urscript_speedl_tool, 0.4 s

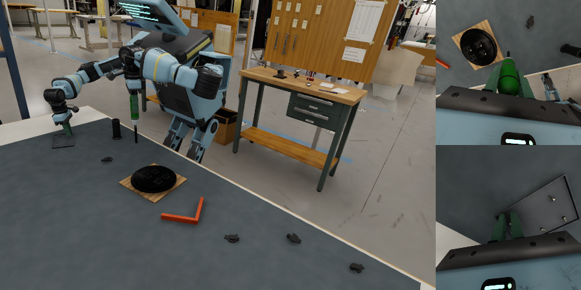R -718 689 1293, 17 98 3, 12 1 -99, 12. L -306 419 1068, 1 100 0, -39 0 92, 33. Base. Camera 1466, 4 47 88, 100 -10 0

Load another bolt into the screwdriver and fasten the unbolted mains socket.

speedl(in_tool([0.000, 0.000, 0.000, 0.00, 0.00, 0.00]), a=5) # right
rq_move(228) # right
speedl(in_tool([0.051, 0.149, -0.014, -0.01, 0.00, 0.01]), a=5) # left
rq_move(255) # left
set_base([0.000, 0.000, 0.000])
